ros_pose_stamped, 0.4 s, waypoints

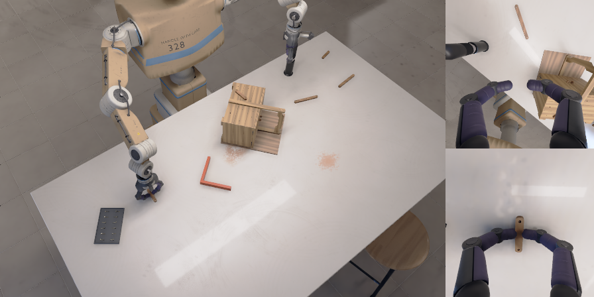R 480 -459 759, 1 0 -100, 1 100 0, 7, tips 0 -13 129, 0 11 130. L 385 326 1010, 1 -1 -100, 78 -63 1, 22, tips 0 19 130, 0 -19 131. Base. Camera 1191 -621 2135, -44 33 -84, 59 81 0
right_pose: {position: {x: 0.4799, y: -0.4594, z: 0.7586}, orientation: {x: 0.005, y: 1.000, z: 0.000, w: 0.003}}
right_gripper: {position: 0.0072}
right_thumb: {thumb_x: 0.0000, thumb_y: -0.0129, thumb_z: 0.1291}
right_index: {index_x: 0.0000, index_y: 0.0110, index_z: 0.1300}
left_pose: {position: {x: 0.3845, y: 0.3256, z: 1.0102}, orientation: {x: 0.903, y: 0.429, z: 0.003, w: 0.004}}
left_gripper: {position: 0.0220}
left_thumb: {thumb_x: 0.0000, thumb_y: 0.0194, thumb_z: 0.1297}
left_index: {index_x: 0.0000, index_y: -0.0192, index_z: 0.1307}
base: {forward: 0.0000, left: 0.0000, turn_left: 0.000}

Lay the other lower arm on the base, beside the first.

right_pose: {position: {x: 0.4773, y: -0.4465, z: 0.8091}, orientation: {x: 0.005, y: 1.000, z: 0.026, w: 0.002}}
right_gripper: {position: 0.0000}
right_thumb: {thumb_x: 0.0000, thumb_y: -0.0058, thumb_z: 0.1249}
right_index: {index_x: 0.0000, index_y: -0.0020, index_z: 0.1227}
left_pose: {position: {x: 0.3894, y: 0.2854, z: 1.0160}, orientation: {x: 0.920, y: 0.379, z: -0.033, w: 0.093}}
left_gripper: {position: 0.0218}
left_thumb: {thumb_x: 0.0000, thumb_y: 0.0200, thumb_z: 0.1306}
left_index: {index_x: 0.0000, index_y: -0.0186, index_z: 0.1311}
